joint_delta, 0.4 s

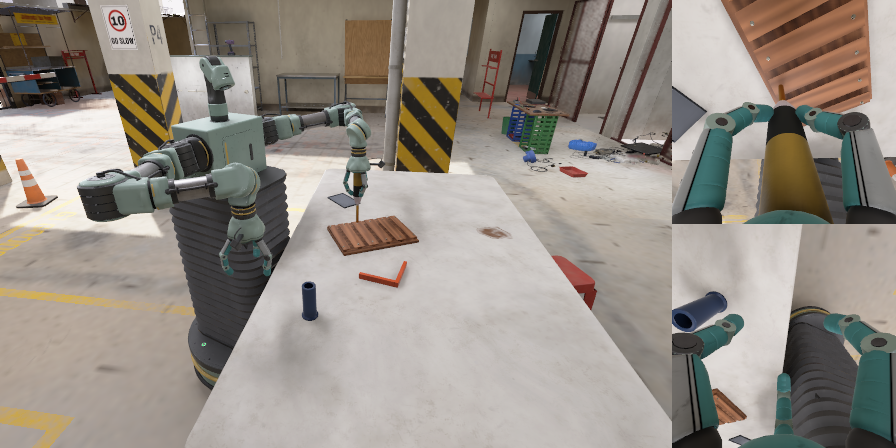R joints 102 66 -98 118 -120 110 20, 411 -340 169, -1 0 -100, -100 7 1, 96, tips 0 -56 147, 48 28 147, -49 28 147. L joints 102 56 -100 116 -116 100 -8, 444 268 160, 4 -5 -100, 80 -60 6, 30, tips 0 23 145, 19 -10 145, -21 -13 146. Torso joints 306. Base. Camera 981 -919 702, -42 78 -47, 88 47 0

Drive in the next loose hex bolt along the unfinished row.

R499500501499502498499501t500500500i500500500m500500500 L493499498499498495501485t500469481i463519471m538525468 B500500500
